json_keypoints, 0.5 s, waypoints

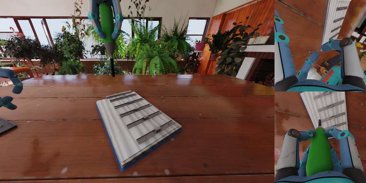R 483 -88 279, 1 -1 -100, -83 -56 0, 27, tips 0 -21 122, 20 0 122, 0 20 122, -21 0 122. L 484 168 130, -1 -76 -65, 83 -37 42, 11, tips 0 12 111, 91 0 113, 0 -12 111, -96 0 108. Base. Head -24 25. Camera 162 -37 243, 83 -36 -42, -40 -92 0
{"right": {"points": [481.7, -86.4, 399.3, 502.1, -74.5, 279.3, 463.0, -100.9, 279.3], "thumb": [0.0, -20.8, 121.9], "index": [20.1, 0.0, 122.2], "middle": [0.0, 19.7, 122.4], "ring": [-20.7, 0.0, 122.1]}, "left": {"points": [485.3, 258.8, 208.3, 497.2, 162.2, 136.5, 471.6, 173.5, 123.6], "thumb": [0.0, 11.9, 111.1], "index": [90.9, 0.0, 113.1], "middle": [0.0, -12.3, 110.8], "ring": [-96.1, 0.0, 108.1]}, "base": [0.0, 0.0, 0.000], "head": [-0.415, 0.437]}

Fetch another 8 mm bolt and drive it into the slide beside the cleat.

{"right": {"points": [544.9, -169.5, 354.9, 557.9, -159.7, 234.9, 534.3, -181.6, 234.9], "thumb": [0.0, 8.2, 101.1], "index": [-19.9, 7.0, 89.2], "middle": [2.0, -22.3, 85.4], "ring": [16.3, 8.0, 94.1]}, "left": {"points": [531.8, 300.6, 209.1, 541.2, 258.2, 96.2, 521.3, 280.6, 90.3], "thumb": [0.0, 12.0, 111.1], "index": [94.1, 0.0, 109.5], "middle": [0.0, -12.4, 110.8], "ring": [-95.6, 0.0, 108.5]}, "head": [-0.417, 0.437]}
